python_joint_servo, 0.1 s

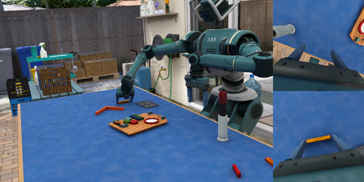R joints 83 48 -114 83 -118 89 141, 473 -439 19, -7 -62 -78, -99 12 0, 89. L joints 75 62 -78 133 -95 94 82, 331 221 142, 0 0 -100, 21 -98 0, 85. Torso joints 354. Base. Camera 1080 1294 520, -37 -90 -23, -92 39 -7
right.servo_j([1.449, 0.840, -1.998, 1.450, -2.066, 1.546, 2.456])
right.gripper.move(0.089)
left.servo_j([1.317, 1.087, -1.362, 2.314, -1.666, 1.637, 1.427])
left.gripper.move(0.085)
torso.move(0.354)
base.move(0.000, 0.000, 0.000)

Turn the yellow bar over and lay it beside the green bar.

right.servo_j([1.455, 0.957, -1.922, 1.473, -1.957, 1.423, 2.329])
